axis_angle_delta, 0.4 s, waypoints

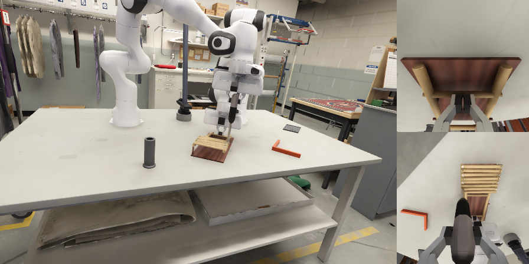R 536 36 249, -2 0 -100, -61 -79 1, 27. L 355 92 36, 19 -15 -97, 61 79 0, 2. Camera 1292 -425 406, -87 36 -33, 35 93 10

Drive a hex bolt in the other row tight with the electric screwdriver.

right position: 0.0 -0.1 -0.6; rotation: 0.88 0.18 -0.45 0.4; gripper: 0.0
left position: 0.0 0.1 -0.6; rotation: 0.34 0.91 0.24 0.3; gripper: 0.6
